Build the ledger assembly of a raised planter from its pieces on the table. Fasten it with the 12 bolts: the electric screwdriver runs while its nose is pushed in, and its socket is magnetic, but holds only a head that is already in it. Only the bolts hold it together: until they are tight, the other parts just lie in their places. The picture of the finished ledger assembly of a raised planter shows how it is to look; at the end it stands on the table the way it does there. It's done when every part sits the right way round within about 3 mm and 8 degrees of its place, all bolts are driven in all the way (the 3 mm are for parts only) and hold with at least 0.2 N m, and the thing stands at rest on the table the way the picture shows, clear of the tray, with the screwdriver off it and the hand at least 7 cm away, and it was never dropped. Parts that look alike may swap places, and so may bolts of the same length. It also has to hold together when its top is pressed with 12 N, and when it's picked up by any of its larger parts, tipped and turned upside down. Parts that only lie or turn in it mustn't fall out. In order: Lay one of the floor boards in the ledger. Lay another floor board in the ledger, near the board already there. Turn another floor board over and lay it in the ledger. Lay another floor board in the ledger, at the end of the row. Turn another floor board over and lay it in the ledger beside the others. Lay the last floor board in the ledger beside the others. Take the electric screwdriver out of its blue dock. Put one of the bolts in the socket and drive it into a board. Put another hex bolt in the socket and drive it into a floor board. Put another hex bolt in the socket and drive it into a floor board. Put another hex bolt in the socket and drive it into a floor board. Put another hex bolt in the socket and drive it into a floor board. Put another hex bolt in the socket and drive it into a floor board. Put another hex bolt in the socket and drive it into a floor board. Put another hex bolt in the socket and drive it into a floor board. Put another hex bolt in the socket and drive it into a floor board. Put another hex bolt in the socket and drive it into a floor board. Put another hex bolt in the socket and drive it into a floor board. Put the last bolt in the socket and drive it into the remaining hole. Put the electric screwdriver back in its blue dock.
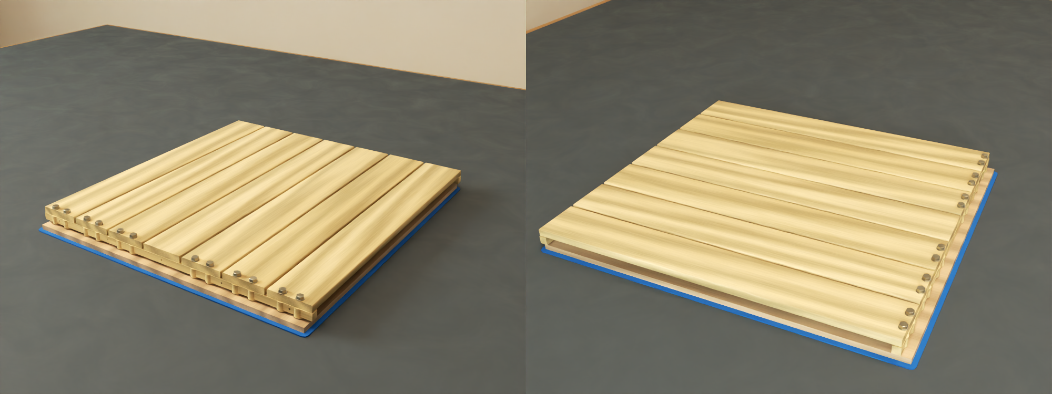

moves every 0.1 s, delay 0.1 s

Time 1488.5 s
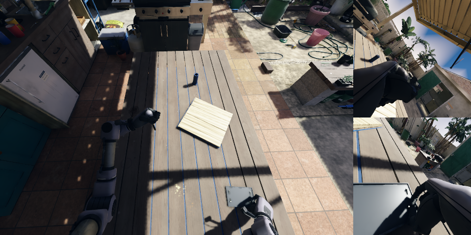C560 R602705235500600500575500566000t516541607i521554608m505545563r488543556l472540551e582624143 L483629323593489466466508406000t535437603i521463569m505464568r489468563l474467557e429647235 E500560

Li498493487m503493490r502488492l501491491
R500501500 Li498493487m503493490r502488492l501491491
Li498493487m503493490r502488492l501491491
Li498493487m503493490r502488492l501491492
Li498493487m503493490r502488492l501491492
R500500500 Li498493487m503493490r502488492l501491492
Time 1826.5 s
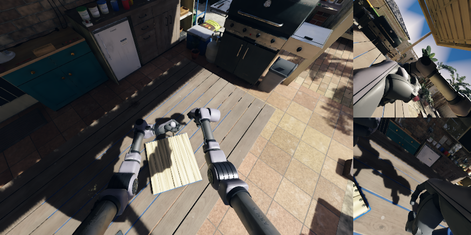C560 R527695358499600500439500579006t515532608i522561609m505544574r489541566l473537559e540629262 L505661321583490446446508416000t535437603i521463569m505464568r489467563l474467557e446637253 E500560

Li497492488m505493490r503488492l502491492
Li497492488m505493490r503488492l502491492
R500502500 L500502500i497492488m505493490r503488492l502491493
R500505500e500505500 L500505500i497492487m505493490r503488492l502491493e500504501
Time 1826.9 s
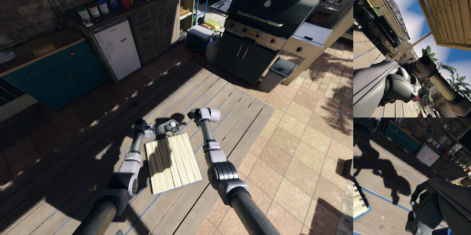C560 R527695358499600500439500579006t515532608i522561609m505544574r489541566l473537559e540629262 L505661321583490446446508416000t535437603i521463569m505464568r489467563l474467557e446637253 E500560

R500505500 L500505500i497492487m505493490r503488492l502491493e500507500
R500504500 L501504500i497492488m505493490r503488492l502491492
R500498500 L500500499i497492488m505493490r503488492l502491492e500497501
Li497492488m505493490r503488492l502491492
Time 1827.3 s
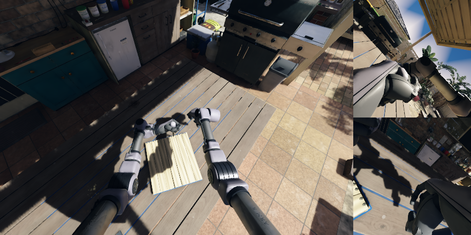C561 R531694355499600500439500580006t515532608i522561609m505544574r489541566l473537559e545627259 L510659318583491445446508416000t535437603i521463569m505464568r489467563l474467557e451635250 E500560

Li497492488m505493490r503488492l502491493
R500501500 L500500500i497492487m505493490r503488492l502491493
L500500500i497492487m505493490r503488492l502491493
Li497492488m505493490r503488492l502491492
Li497492488m505493490r503488492l502491492
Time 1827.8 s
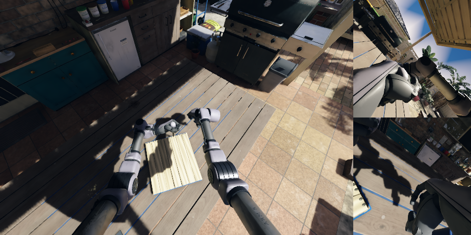C561 R531695355499600500439500580006t515532608i522561609m505544574r489541566l473537559e545627259 L509660318583491445446508416000t535437603i521463569m505464568r489467563l474467557e450636251 E500560

Li497492488m505493490r503488492l502491492
Li497492487m505493490r503488492l502491492
Li497492487m505493490r503488492l502491493
Li497492488m505493490r503488492l502491493
L500502500i497492488m505493490r503488492l502491493
L500503499i497492488m505493490r503488492l502491492
L500504498i497492487m505493490r503488492l502491492
L500504498i497492487m505493490r503488492l502491492
L500504498i497492488m505493490r503488492l502491492
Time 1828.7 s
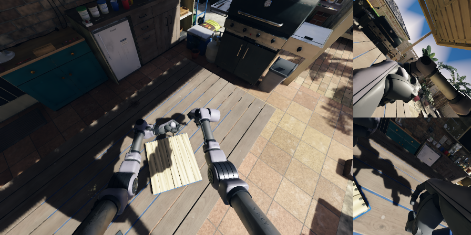C561 R532695355499600500439500580006t515532608i522561609m505544574r489541566l473537559e545627259 L510661318583491445446508416000t535437603i521463569m505464568r489467563l474467557e450636251 E500560

Li497492488m505493490r503488492l502491492
Li497492488m505493490r503488492l502491492
Li497492488m505493490r503488492l502491493
Li497492488m505493490r503488492l502491493
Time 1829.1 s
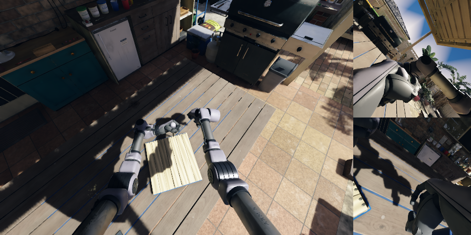C561 R531695355499600500439500580006t515532608i522561609m505544574r489541566l473537559e545627259 L510661318583491445446508416000t535437603i521463569m505464568r489467563l474467557e451636251 E500560

Li497492487m505493490r503488492l502491493
L500503499i497492487m505493490r503488492l502491492
Li497492487m505493490r503488492l502491492
L499503499i497492488m505493490r503488492l502491492
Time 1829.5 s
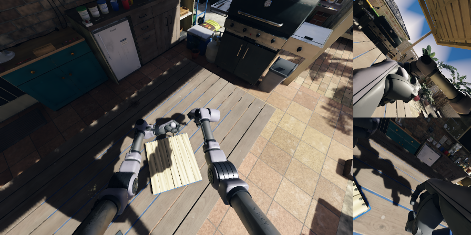C561 R531695355499600500439500580006t515532608i522561609m505544574r489541566l473537559e545627259 L510661318583491445446508416000t535437603i521463569m505464568r489467563l474467557e451635251 E500560

L499503498i497492488m505493490r503488492l502491492
Li497492488m505493490r503488492l502491492
Li497492488m505493490r503488492l502491492
Li497492487m505493490r503488492l502491492
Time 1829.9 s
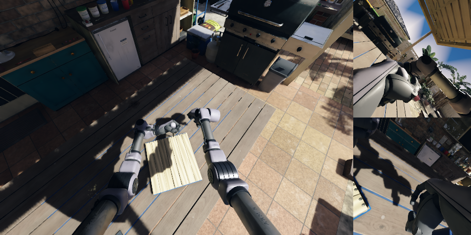C561 R531695355499600500439500580006t515532608i522561609m505544574r489541566l473537559e545627259 L510661318583491445446508416000t535437603i521463569m505464568r489467563l474467557e451635251 E500560

Li497492487m505493490r503488492l502491493
Li497492488m505493490r503488492l502491493
L499503499i497492488m505493490r503488492l502491493
Li497492488m505493489r503488492l502491492
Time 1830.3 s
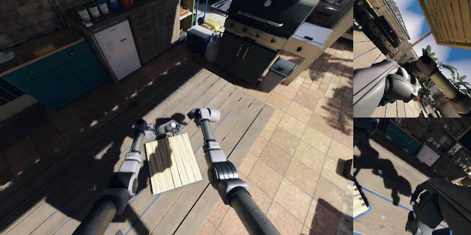C561 R531695355499600500439500580006t515532608i522561609m505544574r489541566l473537559e545627259 L510662318583492445446508416000t535437603i521463569m505464568r489467563l474467557e451635251 E500560

Li497492487m505493489r503488492l502491492
L500503499i497492487m505493490r503488492l502491492
Li497492488m505493490r503488492l502491492
Li497492488m505493490r503488492l502491492
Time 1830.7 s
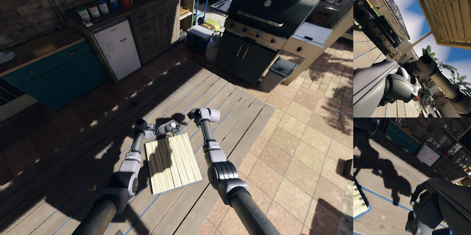C561 R531695355499600500439500580006t515532608i522561609m505544574r489541566l473537559e545627259 L510662318583491445446508416000t535437603i521463569m505464568r489467563l474467557e451635251 E500560

L499503498i497492488m505493490r503488492l502491492
Li497492488m505493490r503488492l502491492
Li497492488m505493490r503488492l502491493
Li497492487m505493490r503488492l502491493
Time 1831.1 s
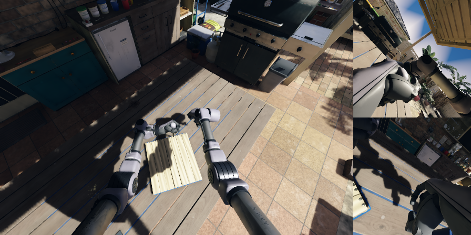C561 R531695355499600500439500580006t515532608i522561609m505544574r489541566l473537559e545627259 L510662318583491445446508416000t535437603i521463569m505464568r489467563l474467557e451635251 E500560

Li497492487m505493490r503488492l502491493
L500503499i497492487m505493490r503488492l502491492
L500504499i497492488m505493490r503488492l502491492
Li497492488m505493490r503488492l502491492
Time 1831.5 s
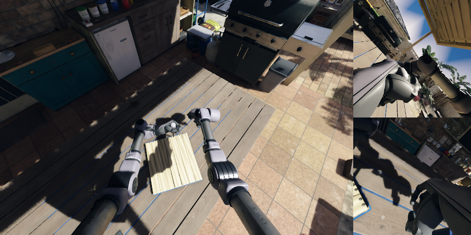C561 R531695355499600500439500580006t515532608i522561609m505544574r489541566l473537559e545627259 L510662318583491445446508416000t535437603i521463569m505464568r489467563l474467557e451635251 E500560

Li497492488m505492490r503488492l502491492
L499502498i497492488m505492490r503488492l502491492
Li497492487m505492490r503488492l502491492
Li497492487m505493490r503488492l502491493
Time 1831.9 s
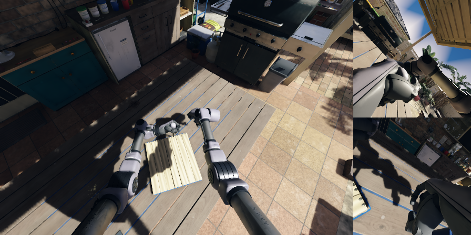C561 R532695355499600500439500580006t515532608i522561609m505544574r489541566l473537559e545627259 L510662318583492445446508416000t535437603i521463569m505464568r489467563l474467557e451635251 E500560

L499503499i497492488m505493490r503488492l502491493
Li497492488m505493490r503488492l502491493
Li497492488m505493490r503488492l502491492
Li497492487m505493490r503488492l502491492
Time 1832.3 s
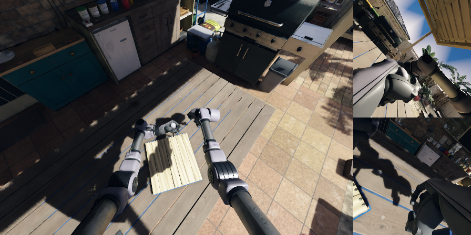C561 R531695355499600500439500580006t515532608i522561609m505544574r489541566l473537559e545627259 L510662318583491445446508416000t535437603i521463569m505464568r489467563l474467557e451635252 E500560

L500503499i497492487m505493490r503488492l502491492
Li497492487m505493490r503488492l502491492
Li497492487m505493489r503489491l502491492
L499502498i497492487m505493490r503488492l502491492
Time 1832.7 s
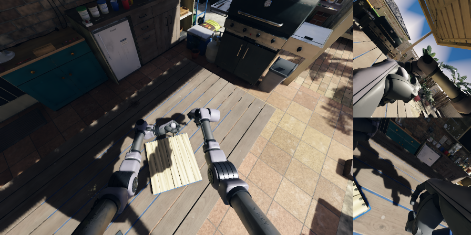C561 R531695355499600500439500580006t515532608i522561609m505544574r489541566l473537559e545627259 L510663318584492446446508416000t535437603i521463569m505464568r489467563l474467557e451635252 E500560

Li497492487m505493490r503488492l502491492
Li497492488m505493490r503488492l502491492
Li497492488m505493490r503488492l502491492
Li497492487m505493490r503488492l502491492
Li497492487m505493490r503488492l502491492
Li497492487m505493490r503488492l502491492
Li497492487m505493490r503488492l502491492
Li497492487m505493490r503488492l502491492
Li497492488m505493490r503488492l502491492
Li497492488m505493490r503488492l502491492
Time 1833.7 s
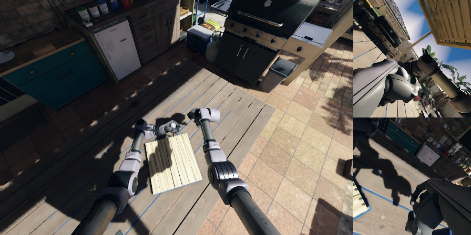C561 R531695355499600500439500580006t515532608i522561609m505544574r489541566l473537559e545627259 L510663318583492445446508416000t535437603i521463569m505464568r489467563l474467557e451635252 E500560

Li497492487m505493490r503488492l502491492
Li497492487m505493490r503488492l502491492
Li497492487m505493490r503488492l502491493
L500503499i497492487m505493490r503488492l502491493
Li497492488m505493490r503488492l502491492
Li497492487m505493490r503488492l502491492
Li497492487m505493490r503488492l502491492
Li497492487m505493490r503488492l502491492
Li497492488m505493490r503488492l502491492
Li497492488m505493490r503488492l502491492
Li497492487m505493490r503488492l502491493
Li497492487m505493490r503488492l502491493
Li497492487m505493490r503488492l502491493
Li497492487m505493490r503488492l502491492
Li497492487m505493490r503488492l502491492
Li497492487m505493490r503488492l502491492
Li497492488m505493490r503488492l502491492
Li497492488m505493490r503488492l502491492
Li497492487m505493490r503488492l502491492
Li497492487m505493490r503488492l502491493
Li497492487m505493490r503488492l502491493
Li497492487m505493490r503488492l502491493
Li497492487m505493490r503488492l502491492
Li497492487m505493490r503488492l502491492
Li497492488m505493489r503488492l502491492
Li497492488m505493490r503488492l502491492
Li497492487m505493490r503488492l502491492
Li497492487m505493490r503488492l502491492
Li497492487m505493490r503488492l502491493
Li497492488m505493490r503488492l502491493
Li497492488m505493490r503488492l502491493
Li497492487m505493490r503488492l502491492
Li497492487m505493490r503488492l502491492
Li497492487m505493490r503488492l502491492
Li497492487m505493490r503488492l502491492
Li497492487m505493490r503488492l502491492
R503497498500501500500 L499501499i497492488m505493490r503488492l502491492
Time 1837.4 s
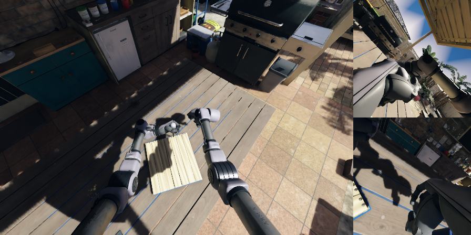C561 R531695355499600500439500580006t515532608i522561609m505544574r489541566l473537559e545627259 L510663318583492445446508416000t535437603i521463569m505464568r489467563l474467557e451635252 E500560

R513489492500504501500 L499496499i497492488m505493490r503488492l502491493
R523481486500506502500 L498488500i497492488m505493490r503488492l502491493
R530474482500508502500 L495477500499499499500i497492487m505493490r503488492l502491493
R534468481500510502500 L488467501499497499500i497492487m505493490r503488492l502491492
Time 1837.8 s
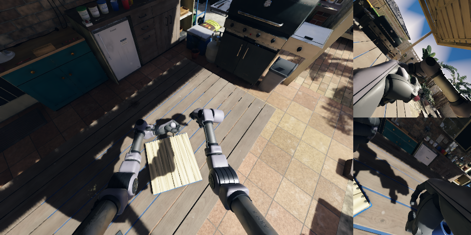C561 R539689351498600501445498583006t515532608i522561609m505544574r489541566l473537559e548635250 L509659318583490445446508416000t535437603i521463569m505464568r489467563l474467557e450637248 E500560

R536469480499510502500 L476466499499494499500i497492487m505493490r503488492l502491492
R536471481499509502500 L465466499499491499500i497492488m505493490r503488492l502491492
R538471481499509502500 L459467499499490499500i497492488m505493490r503488492l502491492
R540473482499509501500 L460469498499490499500i497492487m505493490r503488492l502491492
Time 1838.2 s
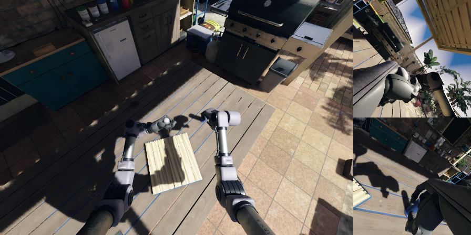C561 R554675342495600501458497591006t515532608i522561609m505544574r489541566l473537559e558641242 L497644318588489455455507411000t535437603i521463569m505464568r489467563l474467557e441644236 E500560

R542474483499508500500 L466472499499492499500i497492487m505493490r503488492l502491492
R543476485499508500500 L475479500500494498500i497492487m505493490r503488492l502491493
R545477485499508499500 L486488501i497492488m505493490r503488492l502491493
R546478485499507498500 L496497500500499499500i497492488m505493490r503488492l502491493
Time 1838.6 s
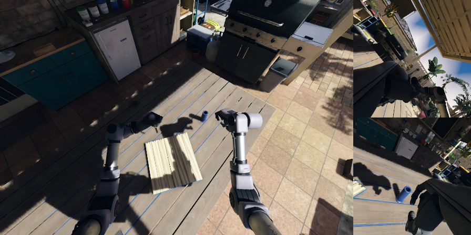C561 R573664335495600501470498595006t515532608i522561609m505544574r489541566l473537559e574642236 L484633318593488465466507406000t535437603i521463569m505464568r489467563l474467557e430645231 E500560

R546480485499507498500 Li497492487m505493490r503488492l502491492
R544482486499507498500 Li497492487m505493490r503488492l502491492
R538486489499505498500 Li497492487m505493490r503488492l502491492
R529490493500504499500 Li497492488m505493490r503488492l502491492
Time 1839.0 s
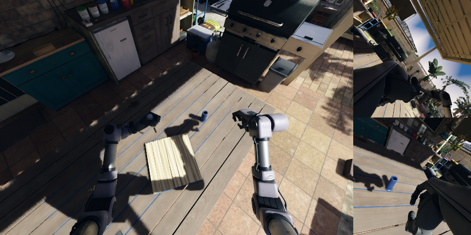C561 R590656329498600500479499598006t515532608i522561609m505544574r489541566l473537559e589640232 L484633318593487465466507406000t535437603i521463569m505464568r489467563l474467557e430645230 E500560

R514494497 Li497492488m505493490r503488492l502491492
Li497492488m505493490r503488492l502491492
R500501500 Li497492487m505493490r503488492l502491492
Li497492487m505493490r503488492l502491492
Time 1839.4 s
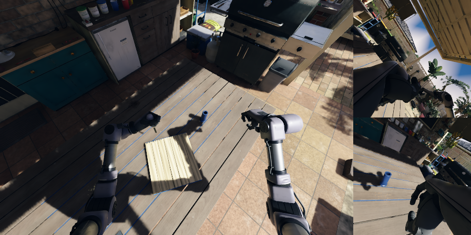C561 R598653327499600500483499598006t515532608i522561609m505544574r489541566l473537559e597637229 L484633318593487465466507406000t535437603i521463569m505464568r489467563l474467557e430645230 E500560

L501499500500500501500i497492487m505493490r503488492l502491492
L500499500i497492488m505492490r503488492l502491493
Li497492488m505492490r503488492l502491493
Li497492488m505493490r503488492l502491493
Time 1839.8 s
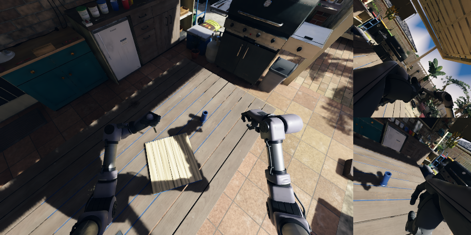C561 R598653327499600500482499598006t515532608i522561609m505544574r489541566l473537559e597637229 L484633318593487465466506406000t535437603i521463569m505464568r489467563l474467557e430645230 E500560

Li497492487m505493490r503488492l502491492
Li497492487m505493490r503488492l502491492
Li497492487m505493490r503488492l502491492
Li497492488m505493490r503488492l502491492
Li497492488m505493490r503488492l502491492
Li497492487m505493490r503488492l502491492
Li497492487m505492490r503488492l502491492
Li497492487m505492490r503488492l502491492
Li497492488m505493490r503488492l502491492
Li497492488m505493490r503488492l502491492
Li497492488m505493490r503488492l502491493
Li497492487m505492490r503488492l502491493
Li497492487m505492490r503488492l502491493 B500499498
Li497492487m505493490r503488492l502491492 B503493489
Li497492487m505493490r503488492l502491492 B508484473
R503498501500500499500 Li497492488m505493490r503488492l502491492 B513473456
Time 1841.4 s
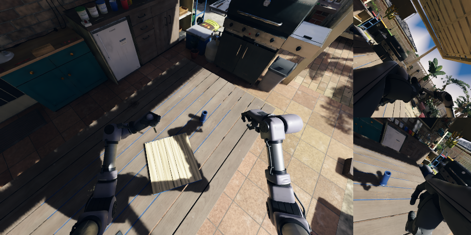C560 R598657331499600500484500599006t515532608i522561609m505544574r489541566l473537559e596640233 L483636324592487464465506407000t535437603i521463569m505464568r489467563l474467557e429648237 E500560

Li497492488m505492490r503488492l502491492 B516465444
R502499501 Li497492487m505492490r503488492l502491492 B517462439
Li497492487m505493490r503488492l502491492 B517461437
Li497492487m505493490r503488492l502491492 B515465443
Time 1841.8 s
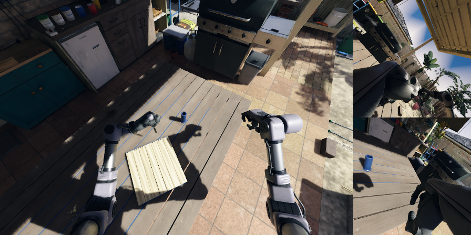C560 R607656326499600500487500599006t515532608i522561609m505544574r489541566l473537559e604640227 L492636323591487461462507408000t535437603i521463569m505464568r489467563l474467557e438648240 E500560

Li497492488m505493490r503488492l502491492 B513472454
Li497492488m505492490r503488492l502491492 B508482470
Li497492488m505492490r503488492l502491492 B503493489
Li497492487m505493490r503488492l502491492
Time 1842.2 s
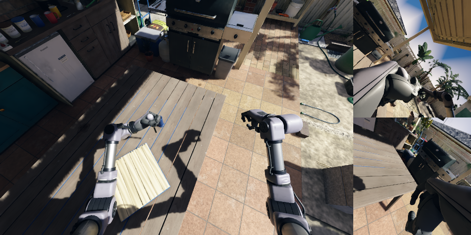C560 R594654326499600500485499599006t515532608i522561609m505544574r489541566l473537559e590638228 L480634320592487463463507407000t535437603i521463569m505464568r489467563l474467557e424646233 E500560

Li497492487m505493490r503488492l502491492
Li497492487m505493490r503488492l502491493
Li497492488m505492490r503488492l502491493
Li497492488m505492490r503488492l502491493
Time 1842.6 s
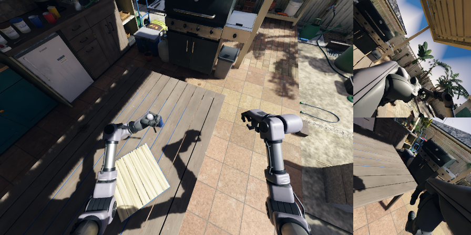C560 R592654327499600500484500599006t515532608i522561609m505544574r489541566l473537559e589638229 L477634320592487464465506407000t535437603i521463569m505464568r489467563l474467557e423646232 E500560

Li497492487m505493490r503488492l502491492
Li497492487m505493490r503488492l502491492
Li497492487m505493490r503488492l502491492
Li497492488m505493490r503488492l502491492
Li497492488m505493490r503488492l502491492
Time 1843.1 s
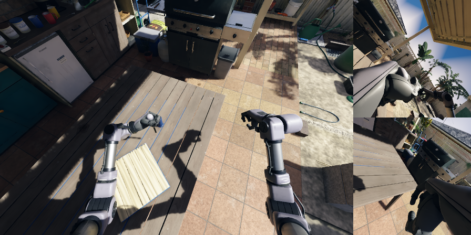C560 R592654327500600500484500599006t515532608i522561609m505544574r489541566l473537559e589638229 L477634320592487464465506407000t535437603i521463569m505464568r489467563l474467557e423646232 E500560

Li497492487m505493490r503488492l502491492
Li497492487m505493490r503488492l502491492
Li497492487m505493490r503488492l502491492
Li497492488m505493490r503488492l502491492
Li497492488m505492490r503488492l502491492
Li497492488m505492490r503488492l502491492
Li497492487m505493490r503488492l502491492
Li497492487m505493490r503488492l502491492
L500500501i497492487m505493490r503488492l502491493
L500500511500495501500i497492488m505493490r503488492l502491493
L501501523500489501500i497492488m505493490r503488492l502491493
L501501530501485501500i497492487m505493490r503488492l502491492
L501502531501484501500i497492487m505493490r503488492l502491492
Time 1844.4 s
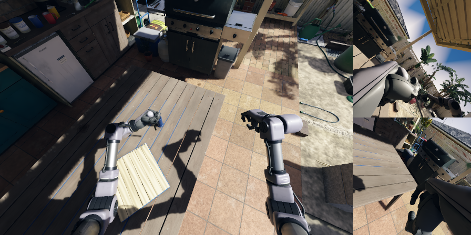C560 R592654327500600500484500599006t515532608i522561609m505544574r489541566l473537559e589638229 L477635327596488474475506404000t535437603i521463569m505464568r489467563l474467557e424646233 E500560

L501502532500483500500i497492487m505493490r503488492l502491492
L502501533500483500500i497492488m505493490r503488492l502491492
L502500533500483501500i497492488m505493490r503488492l502491492
L500500534500483501500i497492487m505493490r503488492l502491492
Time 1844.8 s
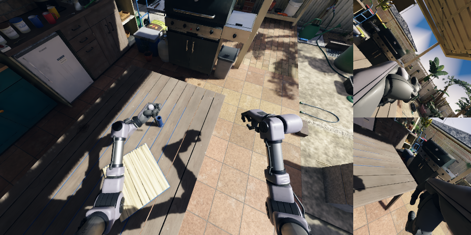C560 R592654327500600500484500599006t515532608i522561609m505544574r489541566l473537559e589638229 L478636344599488501502507400000t535437603i521463569m505464568r489467563l474467557e431645237 E500560

L501501533500483501500i497492487m505493490r503488492l502491492
L502501533500483501500i497492487m505492490r503488492l502491492
L503502530499483501500i497492488m505492490r503488492l502491492
L502501527499485501500i497492488m505493490r503488492l502491493
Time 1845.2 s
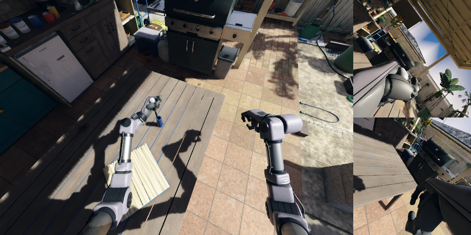C560 R592654327500600500484500599006t515532608i522561609m505544574r489541566l473537559e589638229 L479636357597488522523507403000t535437603i521463569m505464568r489467562l474467557e437644240 E500560

L502501517500491501500i497492488m505493490r503488492l502491493
Li497492487m505493490r503488492l502491493
L500500501i497492487m505493490r503488492l502491492
L499500500499499500500i497492487m505493490r503488492l502491492
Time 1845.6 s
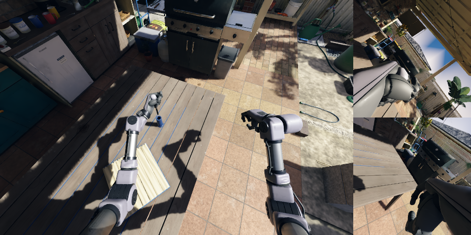C560 R591654327500600500484500599006t515532608i522561609m505544574r489541566l473537559e589638229 L479636363594489532533507406000t535437603i521463569m505464568r489467562l474467557e442643243 E500560

Li497492487m505493490r503488492l502491492
Li497492488m505493490r503488492l502491492
Li497492488m505493490r503488492l502491492
Li497492488m505492490r503488492l502491492
Li497492487m505492490r503488492l502491493
Li497492487m505493490r503488492l502491493
Li497492487m505493490r503488492l502491493
Li497492488m505493490r503488492l502491492
Li497492488m505493490r503488492l502491492
Li497492487m505493490r503488492l502491492
Li497492487m505493490r503488492l502491492
Li497492487m505493490r503488492l502491492
Li497492488m505492490r503488492l502491493
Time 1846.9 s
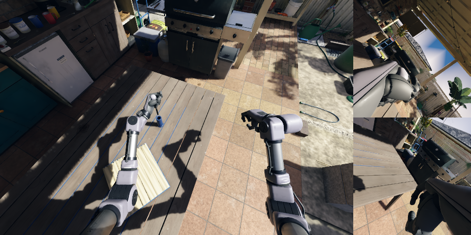C560 R591654327500600500484500599006t515532608i522561609m505544574r489541566l473537559e589638229 L479636363594489533533507406000t535437603i521463569m505464568r489467562l474467557e442643243 E500560

L501503496i497492488m505492490r503488492l502491493
L502508491i497492488m505493490r503488492l502491493
L503514491i497492487m505493490r503488492l502491492
L502518495i497492487m505493490r503488492l502491492
L500519498i497492487m505493490r503488492l502491492
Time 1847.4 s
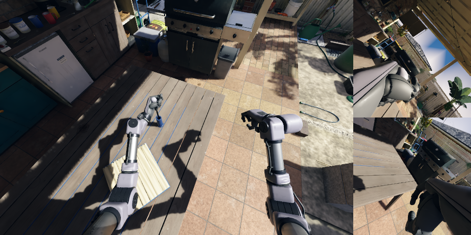C560 R592654326500600500484500599006t515532608i522561609m505544574r489541566l473537559e589638229 L480640360594489533534507406000t535437603i521463569m505464568r489467562l474467557e443644240 E500560

L499521499i497492488m505493490r503488493l502491492
L500522500i497492488m505493490r503488493l502491492
L501522501i497492487m505493490r503488492l502491492
L501523501i497492487m505493490r503488492l502491492
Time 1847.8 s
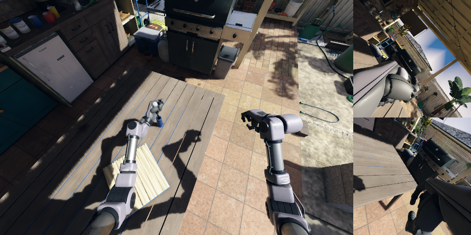C560 R591654327500600500484500599006t515532608i522561609m505544574r489541566l473537559e589638229 L480649359594488533534507406000t535437603i521463569m505464568r489467563l474467557e440644241 E500560

L500523500i496492487m505493490r503488492l502491493
L500516500i497492488m505492490r503488492l502491493
Li497492488m505493490r503488492l502491493
Li497492487m505493490r503488492l502491492
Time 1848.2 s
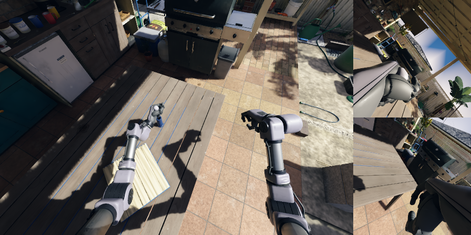C560 R591654327500600500484500599006t515532608i522561609m505544574r489541566l473537559e589638229 L480658359594488533534507406000t535437603i521463569m505464568r489467563l474467557e438642244 E500560

Li496492487m505493490r503488492l502491492
Li496492487m505493490r503488492l502491492
L500501500i496492488m505493490r503488492l502491492
L500503501i496492488m505493490r503488492l502491492
L500505501i496492487m505493490r503488492l502491492
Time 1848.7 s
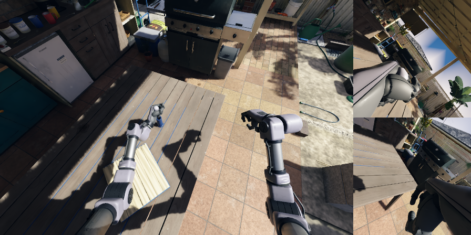C560 R591654327500600500484500599006t515532608i522561609m505544574r489541566l473537559e589638229 L480659359594489533533507406000t535437603i521463569m505464568r489467562l474467557e438642244 E500560

L499505501i496492487m505493490r503488492l502491493
L499505500i496492487m505492490r503488493l502491493
L500504500i496492488m505492490r503488493l502491493
L500505500i496492488m505493490r503488492l502491492
